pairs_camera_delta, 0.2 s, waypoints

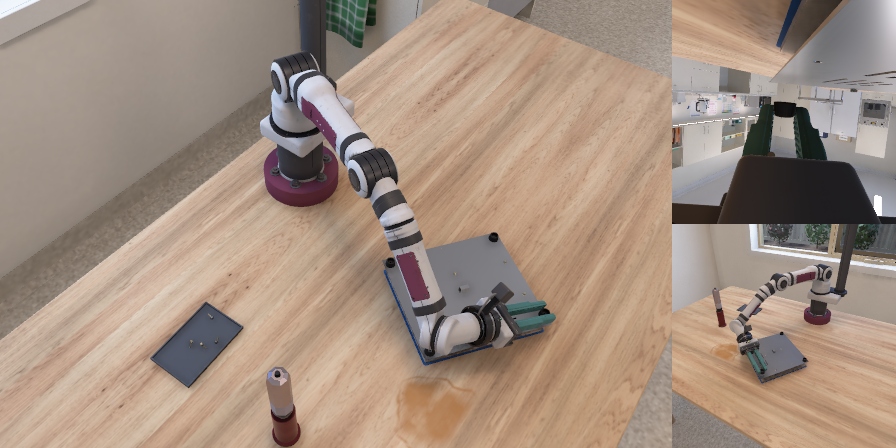R 378 161 1065, 87 -6 49, -38 -72 58, 18. Camera 986, 1 -63 -77

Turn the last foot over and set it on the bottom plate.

position x=+3 y=+7 z=+9 rotation rx=+0.2 ry=+1.5 rz=-0.5 grip=-17
